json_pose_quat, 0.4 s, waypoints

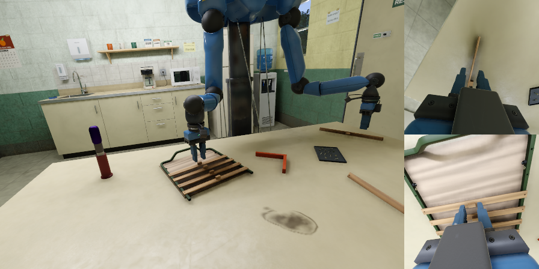R 427 -400 55, -1 0 -100, -32 95 0, 28. L 392 468 62, 0 0 -100, 50 -86 0, 28. Base. Camera 1150 -503 412, -93 16 -33, 20 98 -8
{"right": {"position": [0.427, -0.400, 0.055], "rotation": [0.003, 0.161, -0.987, -0.002], "gripper": 0.028}, "left": {"position": [0.392, 0.468, 0.062], "rotation": [0.000, 0.965, 0.262, 0.002], "gripper": 0.028}, "base": [0.000, 0.000, 0.000]}

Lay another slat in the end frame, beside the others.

{"right": {"rotation": [0.002, 0.161, -0.987, -0.002]}, "left": {"position": [0.395, 0.467, 0.016], "rotation": [-0.001, 0.966, 0.257, 0.003]}}
